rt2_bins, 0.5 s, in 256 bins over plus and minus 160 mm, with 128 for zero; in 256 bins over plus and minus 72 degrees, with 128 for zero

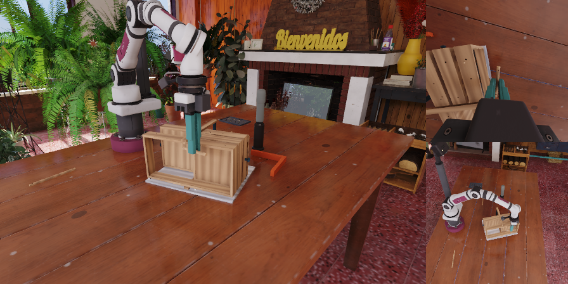R 504 -80 157, 0 -1 -100, 15 -99 1, 6. Camera 954 -446 395, -67 65 -36, 69 72 -1

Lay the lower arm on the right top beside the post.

0 113 164 152 128 128 92 254
